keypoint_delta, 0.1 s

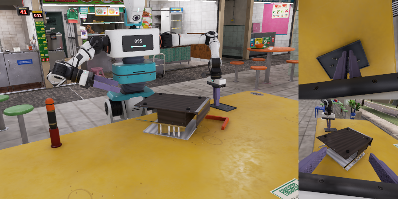R -164 261 1097, 92 35 18, 19 0 -98, 128. L 408 476 1442, 7 100 2, -37 0 93, 6. Base. Camera 500, -1 29 96, 100 4 0

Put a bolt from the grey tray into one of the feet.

R500500500500500500500500500 L491476491499500493495500504 B500500500
